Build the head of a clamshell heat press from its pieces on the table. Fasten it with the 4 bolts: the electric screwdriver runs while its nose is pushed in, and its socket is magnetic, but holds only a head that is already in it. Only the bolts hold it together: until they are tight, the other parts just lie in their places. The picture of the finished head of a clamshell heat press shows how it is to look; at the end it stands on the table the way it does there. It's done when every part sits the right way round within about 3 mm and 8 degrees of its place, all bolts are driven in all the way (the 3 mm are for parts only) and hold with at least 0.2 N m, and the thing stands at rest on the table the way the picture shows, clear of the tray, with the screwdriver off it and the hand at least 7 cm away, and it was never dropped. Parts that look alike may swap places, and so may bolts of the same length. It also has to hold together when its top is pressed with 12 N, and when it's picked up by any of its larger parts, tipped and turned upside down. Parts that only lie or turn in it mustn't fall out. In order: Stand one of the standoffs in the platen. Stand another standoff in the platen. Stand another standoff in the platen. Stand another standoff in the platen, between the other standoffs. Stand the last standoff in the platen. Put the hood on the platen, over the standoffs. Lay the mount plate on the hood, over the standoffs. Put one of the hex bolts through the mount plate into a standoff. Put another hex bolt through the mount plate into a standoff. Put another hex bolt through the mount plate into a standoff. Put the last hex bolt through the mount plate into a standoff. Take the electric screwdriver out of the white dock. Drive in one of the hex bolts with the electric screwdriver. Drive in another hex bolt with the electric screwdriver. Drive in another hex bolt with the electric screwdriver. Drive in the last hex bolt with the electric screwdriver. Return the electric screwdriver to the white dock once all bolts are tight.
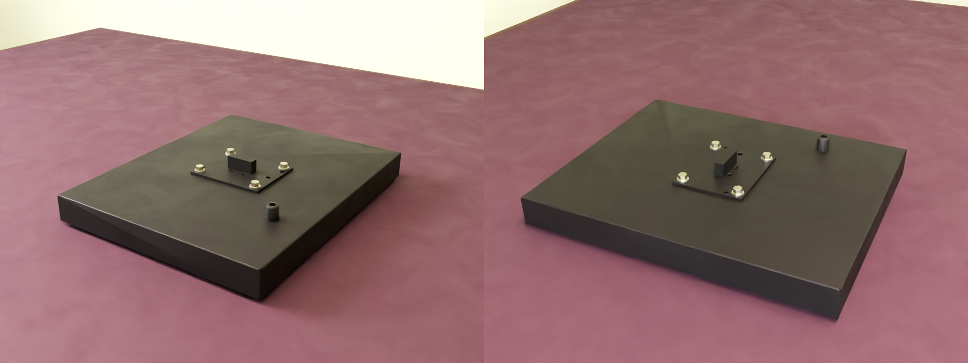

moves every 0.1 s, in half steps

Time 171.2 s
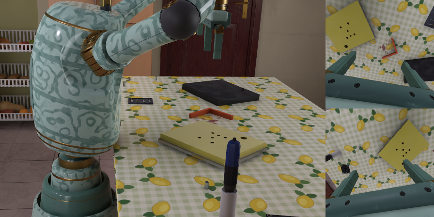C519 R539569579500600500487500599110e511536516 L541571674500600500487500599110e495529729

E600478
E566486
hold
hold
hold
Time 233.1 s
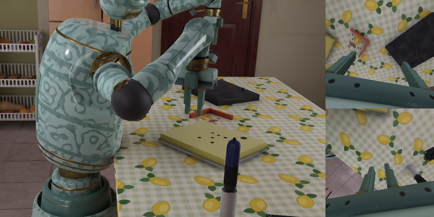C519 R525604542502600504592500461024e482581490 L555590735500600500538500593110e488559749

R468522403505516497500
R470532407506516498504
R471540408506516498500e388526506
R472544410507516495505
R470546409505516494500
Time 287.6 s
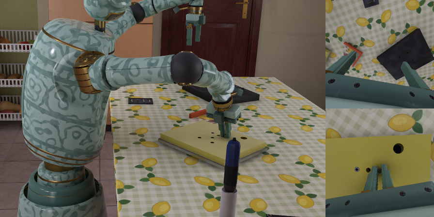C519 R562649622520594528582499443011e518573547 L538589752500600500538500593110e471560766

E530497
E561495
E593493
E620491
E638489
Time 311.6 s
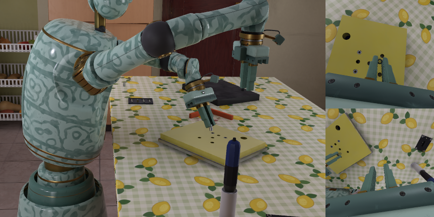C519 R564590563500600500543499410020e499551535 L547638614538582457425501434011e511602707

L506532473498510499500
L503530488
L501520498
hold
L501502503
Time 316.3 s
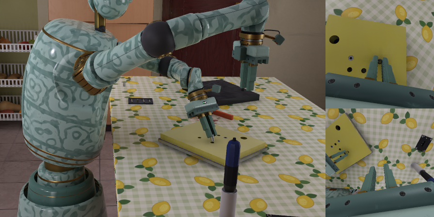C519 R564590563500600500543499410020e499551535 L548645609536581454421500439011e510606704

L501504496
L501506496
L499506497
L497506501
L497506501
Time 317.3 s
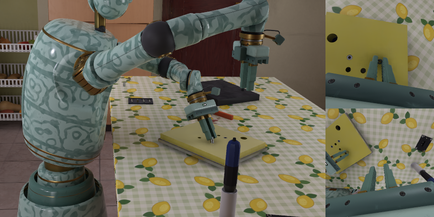C519 R564590563500600500543499410020e499551535 L548647609536581454421501439011e510608704

L500500500512500508500
L500500500516500513500
L501500498519500515500
L499500497519500515500
L499500497517500514500
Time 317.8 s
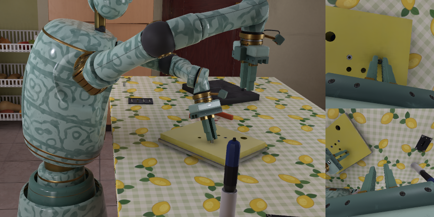C519 R564590563500600500543499410020e499551535 L548648608525591468421500439011e511602695

L501500498513500509500
L501500498508500505500
L499500497
L499500497
L499504497
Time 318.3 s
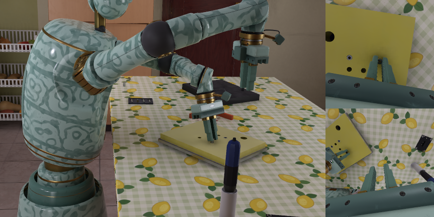C519 R564589563500600500543499410020e499551535 L549648608521594473421501439011e510600690

L498506499
hold
hold
hold
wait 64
L499498497500500500515
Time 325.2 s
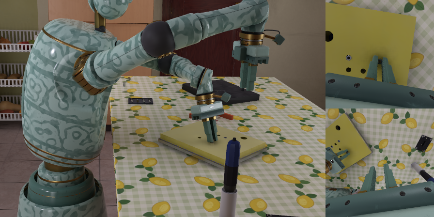C519 R564590563500600500543499410020e499551535 L549649608522594473421501439011e510600690

L499498497500500500509
hold
L499498502
hold
L499494502502500501500
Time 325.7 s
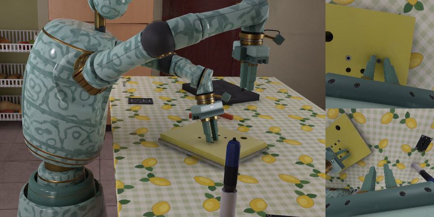C519 R564590563500600500543499410020e499551535 L549649608521594473421501439020e510600690

L499488502505500503500
L497474508509498508500
L495460516514496512500
L490458537516488513500
L489464564516478513500
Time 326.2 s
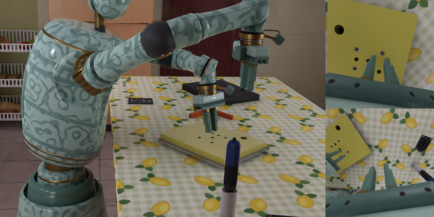C519 R564590563500600500543500410020e499551535 L547641614514598485425500434020e511593688

L488478588512470510500
L486492598507466507500
L485498603505464508500e503476590
L486500601503462507500
L486502601504462505500
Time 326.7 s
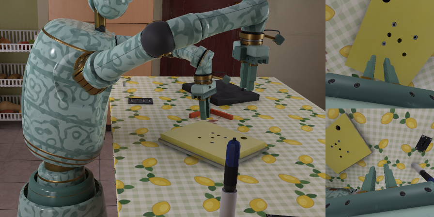C519 R564590563500600500543500410020e499551535 L544639640512599494451500413020e512586709

L489504600504464505500
L489502600503464507500
L485502600503462507500
L484504602503462507500
L485504603501464506500
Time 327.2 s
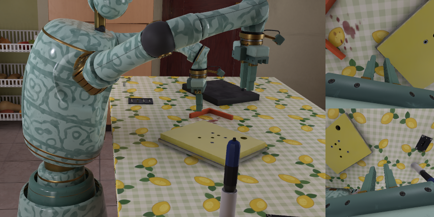C519 R564590563500600500543500410020e499551535 L541640667508600499483500401020e507583732

L485502603501464506500
L484504602501462506500
L482504601500462507500
L483504599500462507500
L480504599501464506500
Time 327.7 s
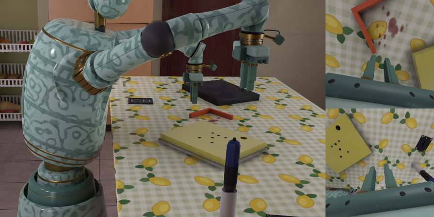C519 R564590563500600500543500410020e499551535 L538641692504600500515500401020e495582752

L476504599501464503503
L468502596501462503500
L460502594501462503506e428494558
L451502592503464499500
L444502590502464497504
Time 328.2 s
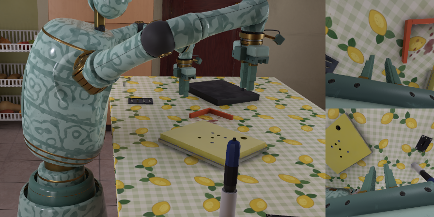C519 R564590563500600500543500410020e499551535 L527641720503600501550500413030e476581769

L436502587502464497500
L434502586504466498504
L431502584504466498500
L429502583504466498504
L430502581506466499500
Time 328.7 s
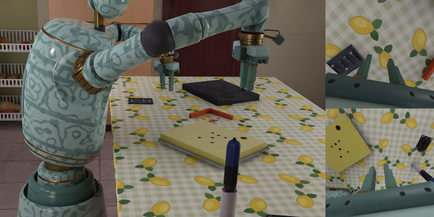C519 R564590563500600500543500410020e499551534 L509642743505600505575499434038e448585780

L431502584506466499504
L430502585507466497500
L430502585507466497504
L430502585506468499500e403526487
L430502585506466499504
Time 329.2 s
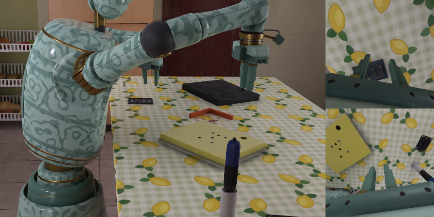C519 R564590563500600500543500410020e499551535 L490643766505599511592500461050e420590780

L430504585506466499500
L430502585507466500504e425518475
L428502584507466500500
L431502584507466500503e443518474
L432502582507468500500
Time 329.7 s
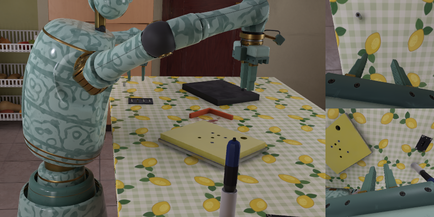C519 R565589563500600500543499410020e499551535 L471643789502599517600500492057e399596773

L431504579509470501500
L441508569511474502500e470512480
L454508559513478502500
L467510543515484503500
L479512525518490502505
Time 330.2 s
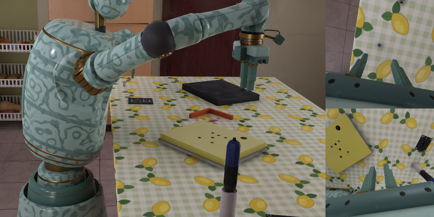C519 R564589563501600500543499410020e499551535 L458646805496596527599500512058e392598768

L490512512516496501500e493510493
L498508503511500502497
hold
hold
hold
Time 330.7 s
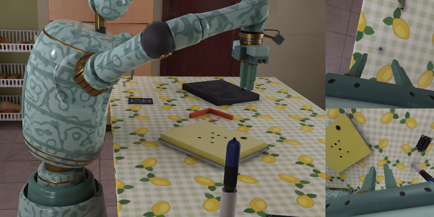C519 R564589563501600500543499410020e499552535 L458647806495594534599501513059e391599767

hold
hold
hold
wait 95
L499500502501500498492
L498504506
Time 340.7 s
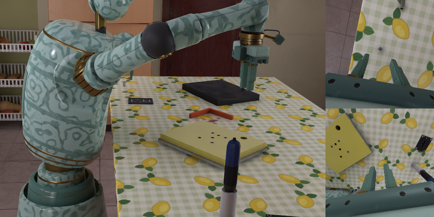C519 R564590563500600500543499410020e500552535 L458648806495594534599500513051e390599767

L496508514500500500482
L495516523
L495524530500500500493
L495524526
L496520517e503512499
